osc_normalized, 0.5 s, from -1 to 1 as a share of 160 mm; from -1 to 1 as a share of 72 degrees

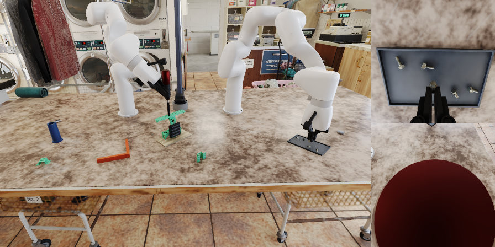R 373 -54 245, 10 70 -70, 99 -14 0, 29. L 466 600 44, 0 1 -100, -76 -65 -1, 3. Camera 1271 55 525, -89 -2 -45, 0 100 -3

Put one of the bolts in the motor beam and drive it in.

[0.000, 0.000, 0.000, 0.000, 0.000, 0.000, 1.00, 0.003, 0.001, 0.029, 0.000, 0.000, 0.000, 1.00]
